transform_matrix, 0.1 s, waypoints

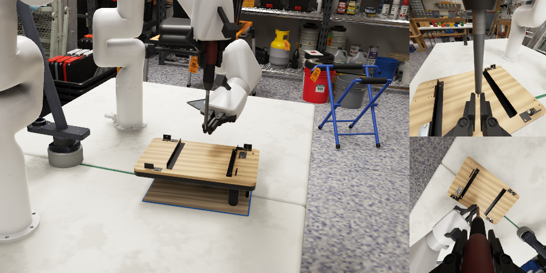R 421 24 358, 1 -1 -100, -77 -64 0, 34. L 427 48 167, -24 -90 -36, -97 25 0, 7. Camera 670 -1010 610, -22 89 -40, 96 26 5
right matrix: 0.641 -0.767 0.007 0.421 -0.767 -0.641 -0.010 0.024 0.012 0.001 -1.000 0.358; gripper: 0.034
left matrix: -0.087 -0.968 -0.237 0.427 -0.350 0.252 -0.902 0.048 0.933 0.005 -0.361 0.167; gripper: 0.007

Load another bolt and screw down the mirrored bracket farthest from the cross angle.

right matrix: 0.643 -0.766 0.010 0.421 -0.766 -0.643 -0.012 0.023 0.016 0.000 -1.000 0.360; gripper: 0.000
left matrix: -0.089 -0.968 -0.234 0.427 -0.353 0.250 -0.901 0.048 0.931 0.002 -0.364 0.166; gripper: 0.012
